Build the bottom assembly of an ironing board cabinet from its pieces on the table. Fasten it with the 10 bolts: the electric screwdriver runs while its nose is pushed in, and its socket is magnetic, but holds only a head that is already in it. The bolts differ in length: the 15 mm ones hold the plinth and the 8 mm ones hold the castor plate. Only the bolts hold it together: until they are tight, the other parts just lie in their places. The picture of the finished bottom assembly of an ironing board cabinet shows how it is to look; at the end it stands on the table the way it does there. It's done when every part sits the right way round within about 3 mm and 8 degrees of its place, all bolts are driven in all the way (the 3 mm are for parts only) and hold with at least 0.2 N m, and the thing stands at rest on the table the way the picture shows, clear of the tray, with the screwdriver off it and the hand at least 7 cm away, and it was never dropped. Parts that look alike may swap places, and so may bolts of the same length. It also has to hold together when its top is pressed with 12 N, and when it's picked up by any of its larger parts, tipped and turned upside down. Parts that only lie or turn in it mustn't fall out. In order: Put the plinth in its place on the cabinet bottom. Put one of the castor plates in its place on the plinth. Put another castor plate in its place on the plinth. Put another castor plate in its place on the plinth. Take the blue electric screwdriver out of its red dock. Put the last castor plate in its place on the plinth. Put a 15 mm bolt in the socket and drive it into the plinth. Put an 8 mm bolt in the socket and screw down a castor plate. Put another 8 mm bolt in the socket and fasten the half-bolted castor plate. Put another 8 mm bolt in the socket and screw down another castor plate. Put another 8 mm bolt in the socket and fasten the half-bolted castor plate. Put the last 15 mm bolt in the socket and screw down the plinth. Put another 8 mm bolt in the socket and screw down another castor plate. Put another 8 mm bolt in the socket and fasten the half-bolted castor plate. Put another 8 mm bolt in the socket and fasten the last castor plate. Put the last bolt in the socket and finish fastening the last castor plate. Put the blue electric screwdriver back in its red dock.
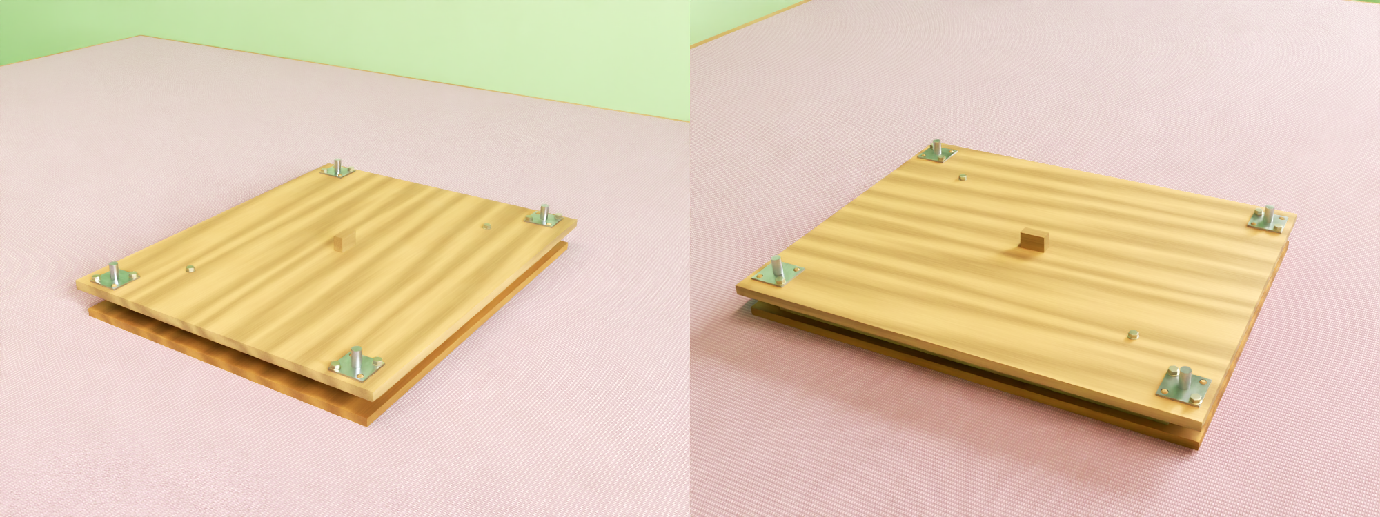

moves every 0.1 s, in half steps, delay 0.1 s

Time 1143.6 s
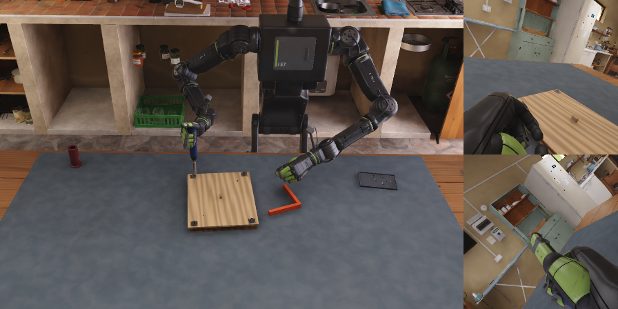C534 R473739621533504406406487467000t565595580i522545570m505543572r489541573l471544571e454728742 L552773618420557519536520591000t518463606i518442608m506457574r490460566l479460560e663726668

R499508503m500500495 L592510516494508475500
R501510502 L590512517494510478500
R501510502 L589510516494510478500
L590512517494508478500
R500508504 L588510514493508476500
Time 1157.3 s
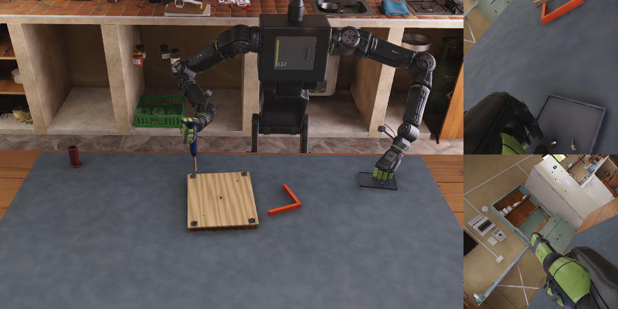C534 R473734621533503406406487467000t565595580i522544570m505543572r489540573l471544571e452725741 L654794635494600501572504570000t518463606i518442608m506457574r490460566l479460560e699699702

L490506511
L491508508
L495508503500496500500
L497506499500486500500e499494491
L498504497500478500500
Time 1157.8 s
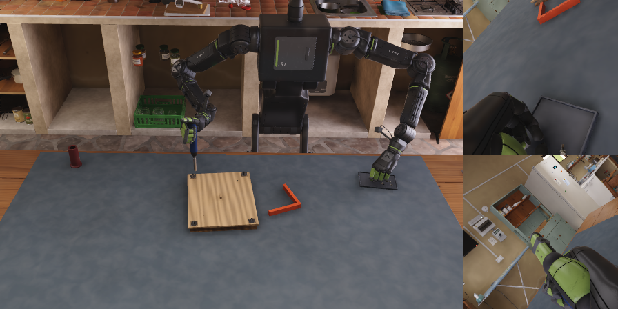C534 R473734621533503406406487467000t565595580i522544570m505543572r489540573l471544571e452725741 L653796636494600501569503573000t518463606i518442608m506457574r490460566l479460560e699699702

L499500498500478500500
L498500501500482500500
L500498500500486500500
L497498499498486501500
L496500500498486501500
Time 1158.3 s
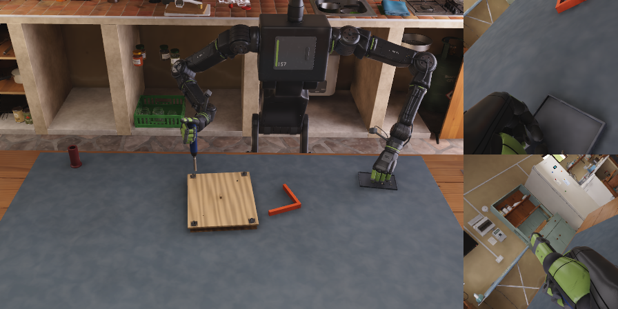C534 R473734621533503406406487467000t565595580i522544570m505543572r489540573l471544571e452725741 L652797635493600500557504582000t518463606i518442608m506457574r490460566l479460560e699697700

L498500501500486500500
L501500502502484499500
L502498499500476500500
L501498497500470500500
L501498497499472498500
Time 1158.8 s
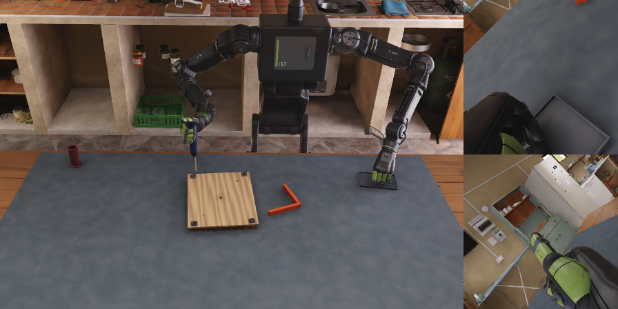C534 R473734621533503406406487467000t565595580i522544570m505543572r489540573l471544571e452725741 L652797635493600499539503592000t518463606i518442608m506457574r490460566l479460560e699703707

L501498497497478499500
L500500500498486501500
L500500500500494500500
L500496500
hold
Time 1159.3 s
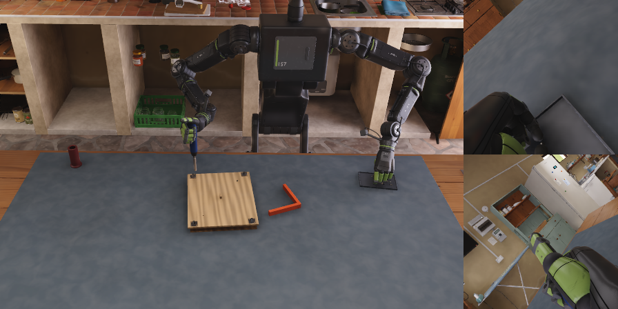C534 R473734621533503406406487467000t565595580i522544570m505543572r489540573l471544571e452725741 L652797634494600498528504596000t518463606i518442608m506457574r490460566l479460560e698706709

L503494501501500502500
L503490501500500504500
L505488501501500506500
L507490503504500510500
L509490499504500514500
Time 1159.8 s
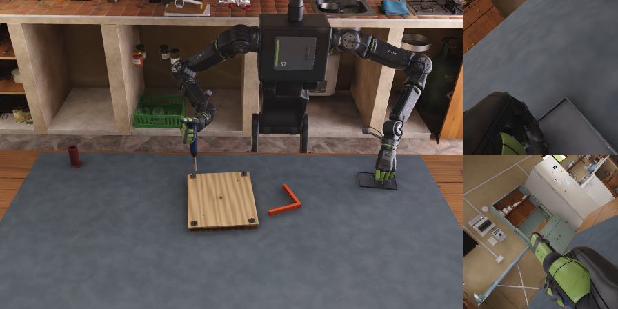C534 R473734621533503406406487467000t565595580i522544570m505543572r489540573l471544571e452725741 L653795635489599499528504596000t518463606i518442608m506457574r490460566l479460560e699703709

L512490500504500514500
L509492499503500512500
L507494500504500510500
L505496501501500506500
hold
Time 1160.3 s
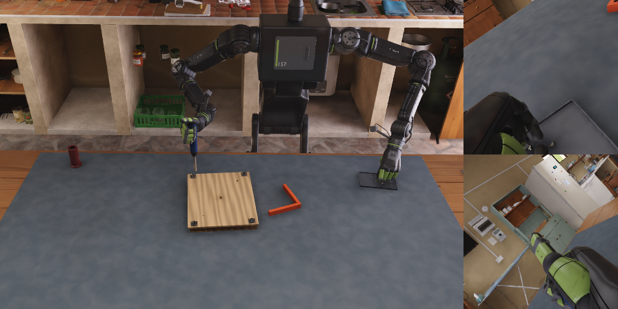C534 R473734621533503406406487467000t565595580i522544570m505543572r489540573l471544571e452725741 L655793634479598502528504596000t518463606i518442608m506457574r490460566l479460560e700698706

hold
hold
hold
L500498500
hold
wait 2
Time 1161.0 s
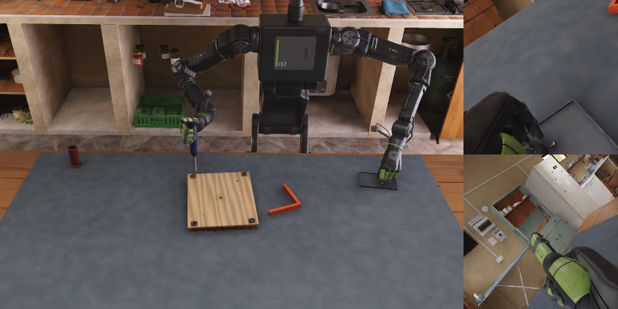C534 R473734621533503406406487467000t565595580i522544570m505543572r489540573l471544571e452725741 L655793634479598502528504596000t518463606i518442608m506457574r490460566l479460560e700698706

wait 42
L498500501
L497504502500498500500
L494508501
L491508501500496500500
L494508501
L497510502
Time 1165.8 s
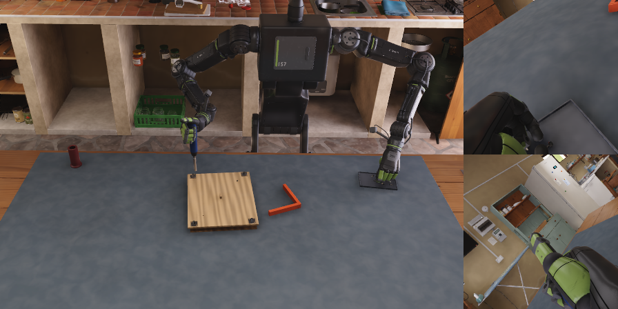C534 R473734621533503406406487467000t565595580i522544570m505543572r489540573l471544571e452725741 L653795634479598502526504597000t518463606i518442608m506457574r490460566l479460560e699700706

L500510500
L500508500
L500504500
L500502500
hold
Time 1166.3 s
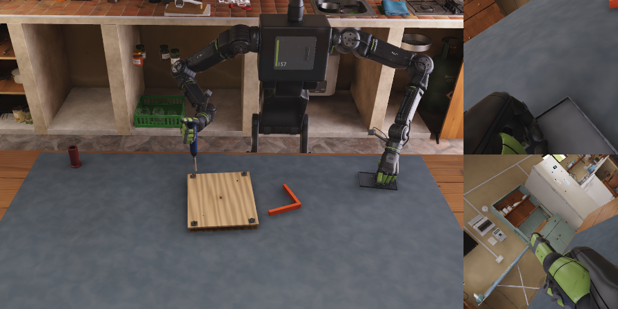C534 R473734621533503406406487467000t565595580i522544570m505543572r489540573l471544571e452725741 L653798634479598501525504597000t518463606i518442608m506457574r490460566l479460560e699702706

Lt500500501
hold
hold
hold
hold
Lt500501501
hold
hold
hold
Lt499501501
hold
hold
L501502502
hold
hold
hold
hold
Lt500502501
Lt500502502
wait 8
L501500502
L501498502
hold
hold
L501502502t499502500
L501504502
hold
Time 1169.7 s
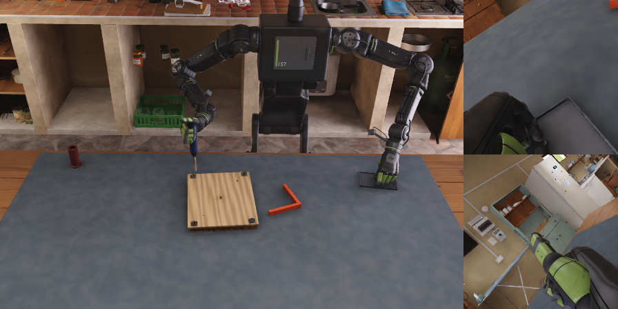C534 R473734621533503406406487467000t565595580i522544570m505543572r489540573l471544571e452725741 L653797634479598501525504597000t518464606i518442608m506457574r490460566l479460560e699702706

R501498502
Lt500501501
hold
hold
hold
hold
hold
Lt499501501
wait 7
Lt499500501
hold
L503502501
hold
hold
hold
hold
Lt499501500
hold
hold
hold
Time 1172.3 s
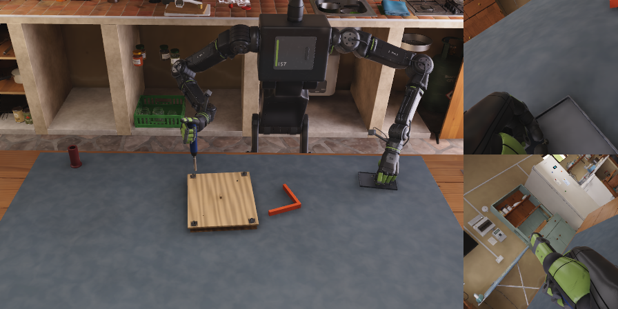C534 R473734621533503406406487467000t565595580i522544570m505543572r489540573l471544571e452725741 L653798634479598501525504597000t517463605i518442608m506457574r490460566l479460560e699702706

Lt500497501i501505500
hold
Lt500497501i500505500
Lt500497501i500503500
Lt500502501i500501500
Lt500501500i500501499m500500499r500500499l500500499
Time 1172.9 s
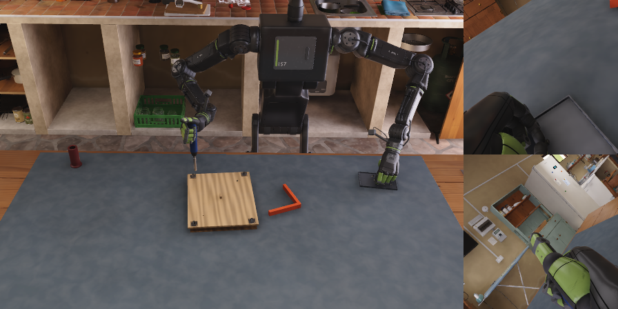C534 R473734621533503406406487467000t565595580i522544570m505543572r489540573l471544571e452725741 L653797634479598501525504597000t518460606i519447608m507457574r490460566l479460560e699702706

Lt500500499i500502499m500500498r500499498
hold
Ll501500499
Lr500500499
hold
hold
Lm500500499
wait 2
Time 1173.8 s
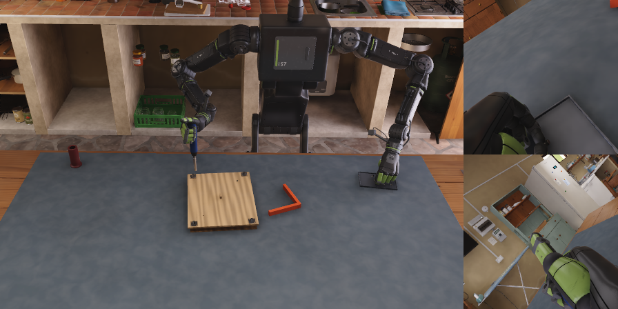C534 R473734621533503406406487467000t565595580i522544570m505543572r489540573l471544571e452725741 L653798634479598501525504597000t518461606i519448608m507457572r490459564l479460558e699702706

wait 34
L499498503i500501500
L499496503t500501500i500499500
Lt500503500i499495500
L500496500500502500500t500502501m500500501r500500501l500500501
L498496501500506500500m500500502r500500502
L496498500500510500500
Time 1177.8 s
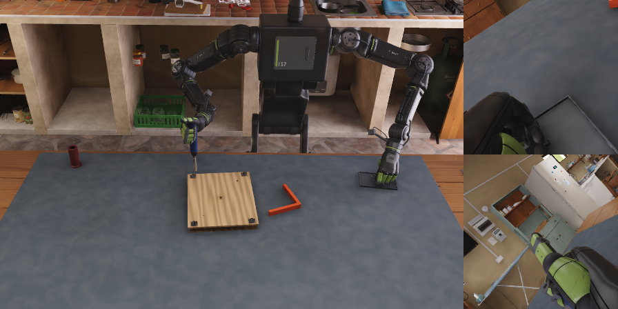C534 R473734621533503406406487467000t565595580i522544570m505543572r489540573l471544571e452725741 L653797635479598502526504596000t518463606i518443608m507457572r490460565l479460558e699701705

L492500502501512502500e499476463
L497500499498512501500l500501501e498466454
L506500499
L505502501
L502502503502502499500
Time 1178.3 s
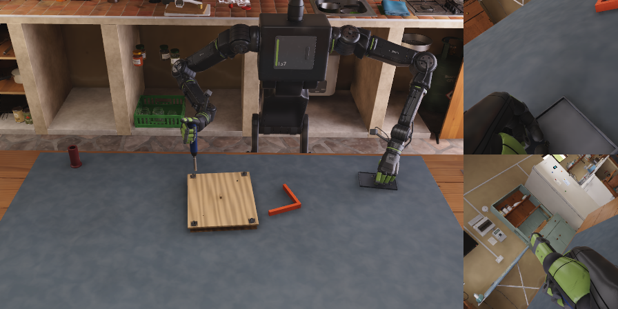C534 R473734621533503406406487467000t565595580i522544570m505543572r489540573l471544571e452725742 L653797634479598503534505594000t518463606i518443608m507457574r490460566l478461560e698695697

hold
hold
hold
Lt499502501
hold
hold
hold
Lt499502501
hold
hold
Lt499503501
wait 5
Lt500502502
hold
hold
L499502503
Lt500501502
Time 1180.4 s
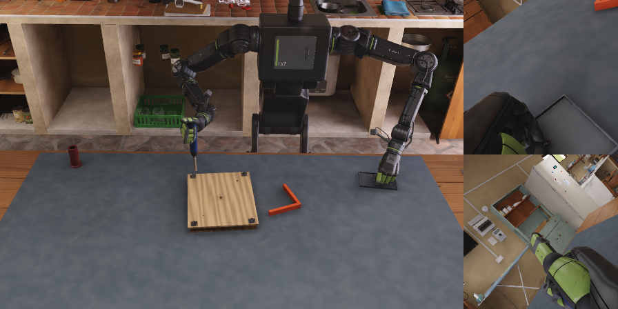C534 R473734621533503406406487467000t565595580i522544570m505543572r489540573l471544571e452725742 L653797634480598503535504594000t517463606i518443608m507457574r490460566l478461560e698694696

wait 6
L499500503
hold
L497498502t500502501
L496500505
L498502504
L499504503
hold
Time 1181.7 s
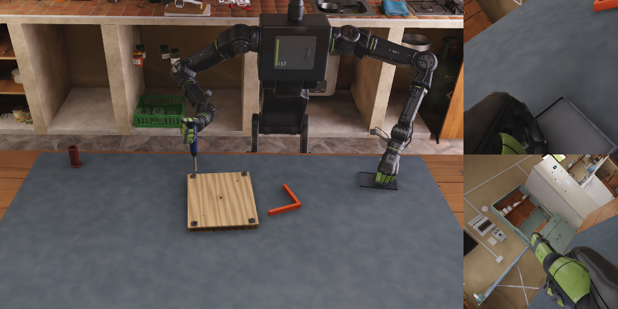C534 R473734621533503406406487467000t565595580i522544570m505543572r489540573l471544571e452725742 L653797635480598504535504594000t517464607i518443608m507457574r490460566l478461560e698695697

hold
hold
hold
Lt500501501
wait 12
Lt501501501
hold
hold
hold
Lt500501501
hold
Lt500501500
hold
hold
hold
hold
Lt500498501i500503500
Lt500496501i501505500
Li501505500
Lt500497501
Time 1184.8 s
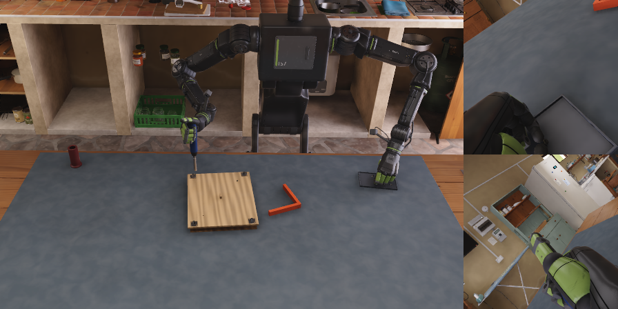C534 R473734621533503406406487467000t565595580i522544570m505543572r489540573l471544571e452725742 L653798635480598504535504594000t518462606i519445608m507457573r490460566l478461560e698695697

Lt500502501i500501500
Lt500501500i500501499r500500499l500499499
Lm500500499
Ll501500499
Lr500500499l501500499
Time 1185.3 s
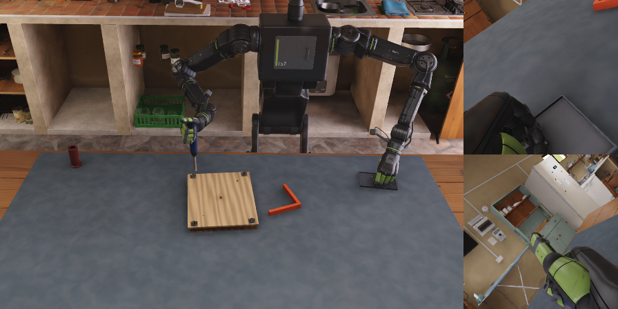C534 R473734621533503406406487467000t565595580i522544570m505543572r489540573l471544571e452725742 L653798635480598504535504594000t518461606i519448608m507457573r490460565l478461559e698695697

Li500501500
hold
Lm500500499
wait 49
Lt500499500r500500499
Li500501499l500500499
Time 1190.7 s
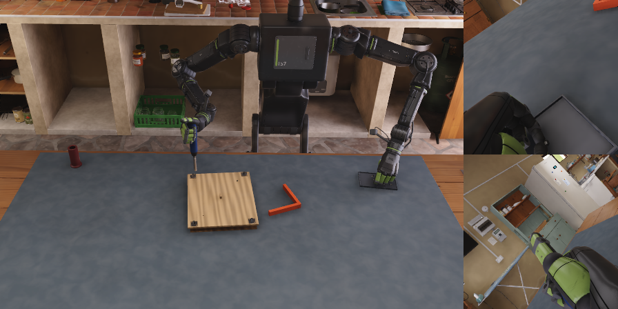C534 R473734621533503406406487467000t565595580i522544570m505543572r489540573l471544571e452725742 L653798635480598504535504594000t518461606i519448608m507457572r490460564l479461558e698695697

Lm500500499r500500499
Lr500500499l500500499
Lm500500498
Lr500499499
L501500502
L501496502
L501494502
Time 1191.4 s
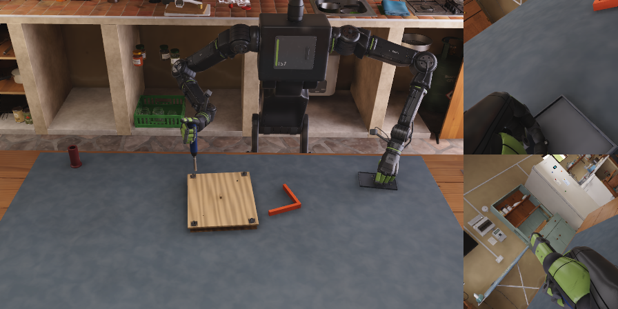C534 R473734621533503406406487467000t565595580i522544570m505543572r489540573l471544571e452725742 L653798635480598504535504594000t518461606i519448608m507456570r490459562l479461557e698695697

L498492501
L498492501
L500494500
hold
hold
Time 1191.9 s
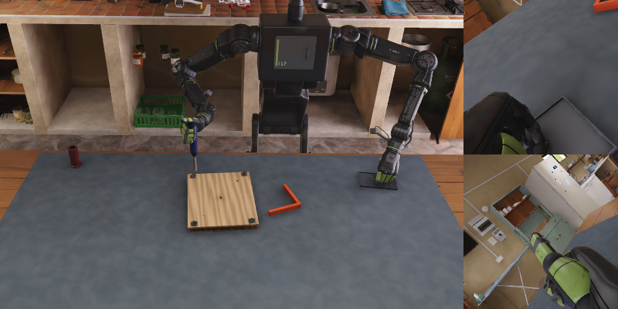C534 R473734621533503406406487467000t565595580i522544570m505543572r489540573l471544571e452725742 L653796635480598504535504594000t518461606i519448608m507457570r490459562l479461557e699695698

hold
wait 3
L498494501
L498488501
L499488503i500501500
hold
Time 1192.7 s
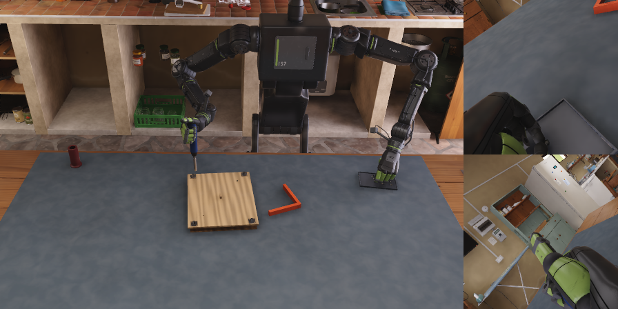C534 R473734621533503406406487467000t565595580i522544570m505543572r489540573l471544571e452725742 L652795635480598504535504594000t518461606i519448608m507457570r490459562l479461557e699694699

hold
Lm499500501
hold
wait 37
R501494502 L500498500501498502500
R505488501500498500500 L499496498
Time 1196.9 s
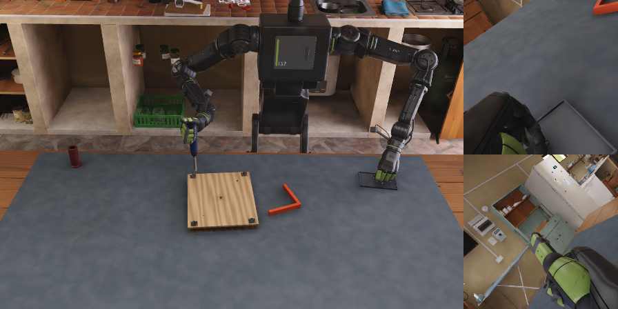C534 R473734621533503406406487467000t565595580i522544570m505543572r489540573l471544571e452725742 L652795635479598504534504594000t518461606i519448608m506457570r490459562l479461557e699694698

R518480503499494498500 L499494498
R531476505499488494500 L498494501
R545472505496482490500 L496494500500500504500e498490485
R559468504494476490500 L493494497501498506500
R569468502491474489500 L493494493501498506500
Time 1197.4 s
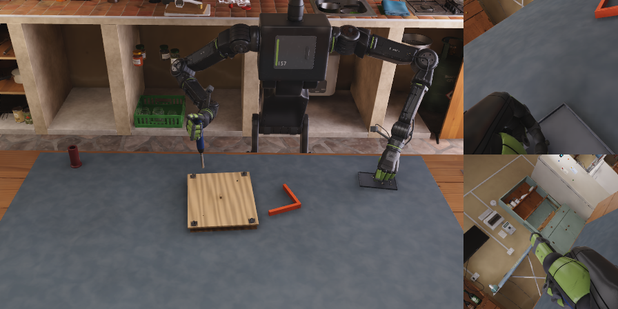C534 R483727621545497411411491455000t565595580i522544570m505543572r489540573l471544571e452724741 L651793634476597504533504594000t518461606i519448608m506457570r490459562l479461557e698691696

R574470502492470486500 L491496496503498505500
R575470504491468485500 L491492496501498506500
R573472505491468485500 L489492497502498508500
R572474503492470486500 L484492493505496511500
R572474498492470486500 L478490487504494514500e491492473
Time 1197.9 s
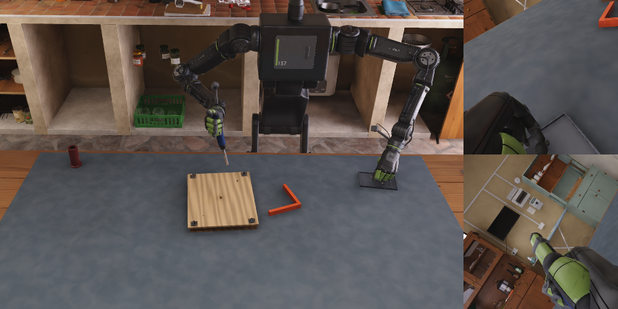C534 R504720622566482427426498433000t565595580i522544570m505543572r489540573l471544571e455730738 L648792632469595506531504595000t518461606i519448608m506457570r490459562l479461557e696687689

R571476497492468486500 L477488486505494516500e491498477
R567476499491468485500e530536477 L474488485506494517500
R567474499489470486500e535532474 L467486480507490524500e486502473
R570478495492470486500 L458488477509488530500
R568480492492468486500e500508442 L452490475509486534500e485524479
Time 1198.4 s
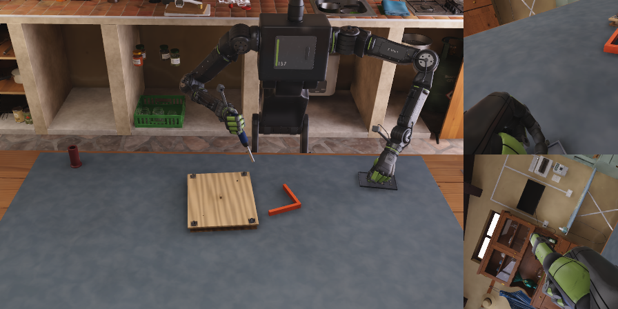C534 R524713621580466451447499415000t565595580i522544570m505543572r489540573l471544571e463739730 L639789627450586509522503597000t518461606i519448608m506457570r490459562l479461557e693688682

R568480492490468487500 L448486473507486538500e487532487
R566482490490470487500 L447486474507486538500e488538491
R566480490491470485500 L446486472506486536500e486542492
R565482488491468485500 L449488475505486535500e486548497
R567482487490468487500 L452488475503486536500
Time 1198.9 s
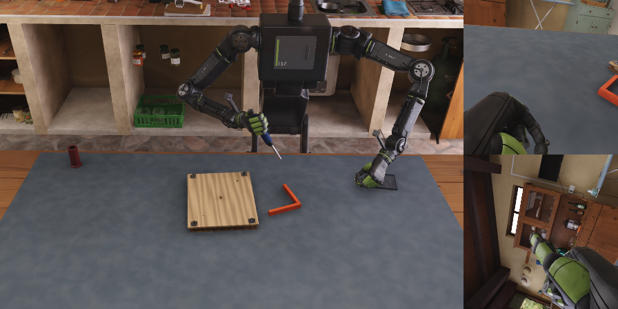C534 R543708619584450479474496404000t565595580i522544570m505543572r489540573l471544571e461736708 L624785619423564506509501600000t518461606i519448608m506457570r490459562l479461557e689698679

R569484486490470487500 L456488478501488532500
R568482484492470486500 L457488479502488529500
R567482483492470486500 L461488482502490527500
R567482480489470486500 L463486485501490525500
R567484480489470486500 L468486487499492522500
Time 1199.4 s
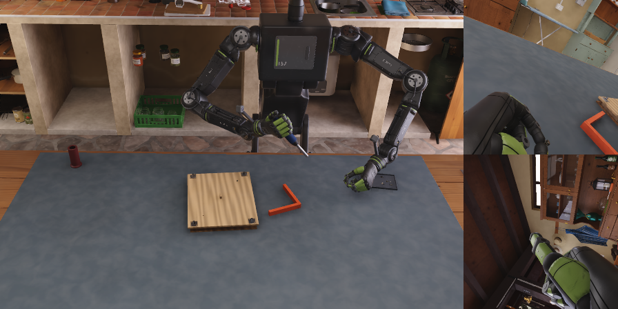C534 R562704615579439507500489401000t565595580i522544570m505543572r489540573l471544571e470734685 L612782613409541499498500600000t518461606i519448608m506457570r490459562l479461557e684706676

R566484481490472487500 L473486491499494517500
R558486483494476490500 L481488495499496510500
R547486485495480491500 L490490499
R531490490496486493500 L494492501
R518492496496492498500 L497494502
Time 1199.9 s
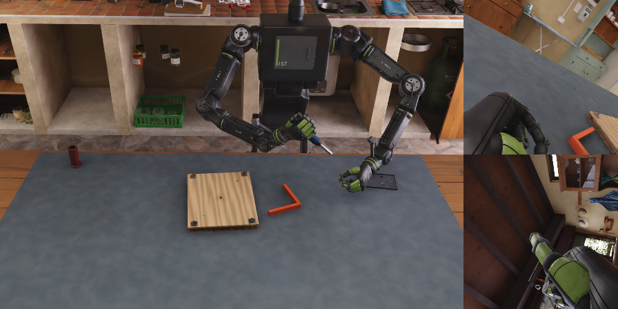C534 R576701610568432528520481404000t565595580i522544570m505543572r489540573l471544571e484731669 L608779611406533495495500600000t518461606i519448608m506457570r490459562l479461557e682709676

R509494499497496499500 L499496503500500500500
R501494502 L499498503
hold
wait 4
L497496502
L494494501r500500501
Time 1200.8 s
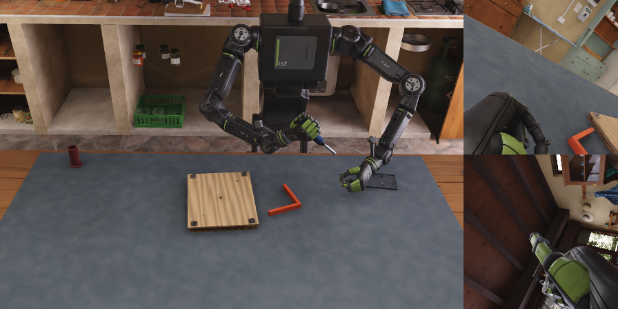C534 R577701610568432529521480404000t565595580i522544570m505543572r489540573l471544571e485730668 L608779611406533496495500600000t518461606i519448608m506457570r490459562l479461557e682709676

L497492502
L498494501m500500501
hold
Ll500500501
hold
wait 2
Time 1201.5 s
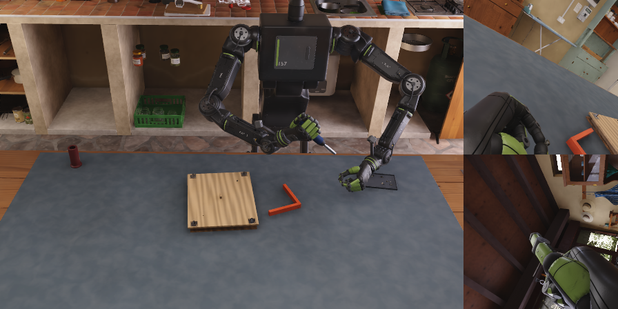C534 R577701610568432529521480404000t565595580i522544570m505543572r489540573l471544571e485730668 L608779611406533496495500600000t518461606i519448608m506457571r490460563l478461558e683709676

hold
hold
Lr500501500
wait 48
R498498504
R501508506496500500500
R504522510493498500500
R507544512487496501500
R511560514483494503500
R512570516480494503500
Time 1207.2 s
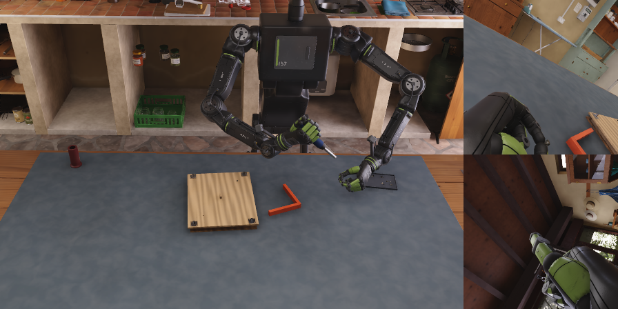C534 R578709612568436535523473407000t565595580i522544570m505543572r489540573l471544571e490731667 L608779611406533496495500600000t518461606i519448608m506457571r490460563l478461558e683709676

R514570519480494503500
R515558517485496502500
R515540512491498501500
R512524509
R510514505
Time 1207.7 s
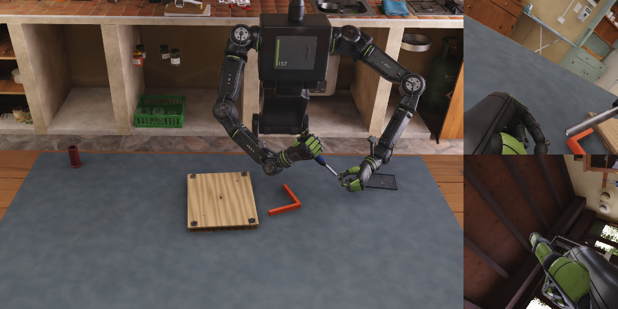C534 R583725615567442545527463411000t565595580i522544570m505543572r489540573l471544571e501734666 L608779611406533496495500600000t518461606i519448608m506457571r490460563l478461558e683709676

R507506503498500501500
R504502502
hold
hold
hold
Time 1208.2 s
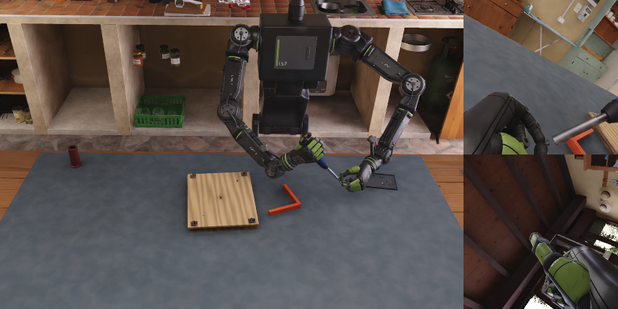C534 R584727615568442546527462412000t565595580i522544570m505543572r489540573l471544571e503735666 L608779611406533496495500600000t518461606i519448608m506457571r490460563l478461558e683709676

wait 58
L498496504
L498494504
L497494502
L497494502
L495492503
L495492503
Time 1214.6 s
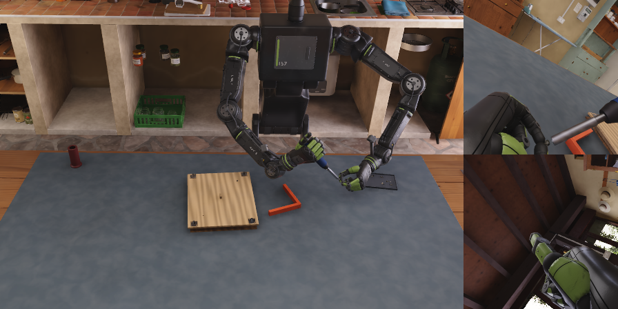C534 R584727615568442546527462412000t565595580i522544570m505543572r489540573l471544571e503735666 L607778611406533496495500600000t518461606i519448608m506457571r490460563l478461558e683708676

L494494501
hold
L497496502
L497496502498496501500
hold
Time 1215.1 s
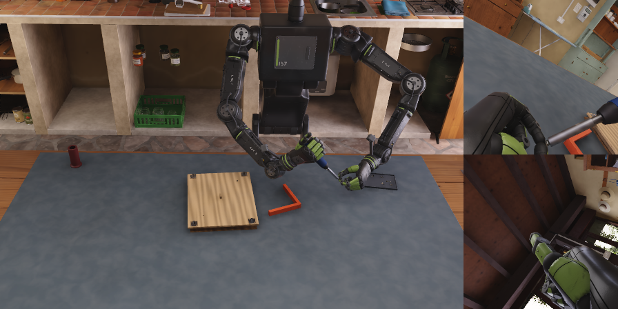C534 R584727615568442546527462412000t565595580i522544570m505543572r489540573l471544571e503735666 L607777611406533496495500600000t518461606i519448608m506457571r490460563l478461558e683708676

L495498503503504501500
L496498500504508500500
L496498500497498499500
L497498502495492499500
L498498504502502499500
